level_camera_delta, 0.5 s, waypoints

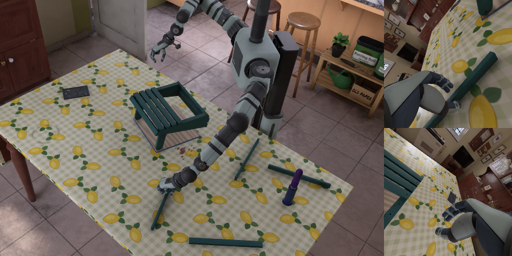R -101 1172 1764, 1 100 0, -99 1 -16, 24, tips 13 21 105, 19 58 105, 5 58 105, -8 33 55. L -16 1415 1066, 0 100 0, 96 0 -28, 30, tips 13 -18 104, 20 -61 105, 5 -60 105, -8 -34 56. Base. Camera 1449, 5 69 73, 100 -7 0

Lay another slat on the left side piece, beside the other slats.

R500500500500500500500t500500500i500500500m500501500r500500500 L501515500500500500479t502483495i499509498m500508497r500500497 B500500500
